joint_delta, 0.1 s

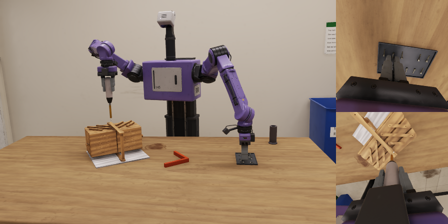R joints 141 41 54 102 -22 -104 65, 477 -189 1100, 0 0 -100, 26 -97 0, 36. L joints 121 23 -27 87 30 -39 63, 447 531 787, -1 2 -100, -98 -21 0, 8. Torso joints 730. Base. Camera 1859 765 1324, -89 -39 -21, -40 92 -4

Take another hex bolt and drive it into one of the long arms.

R495504497508489510497466 L481507510490500512494501 B500500500
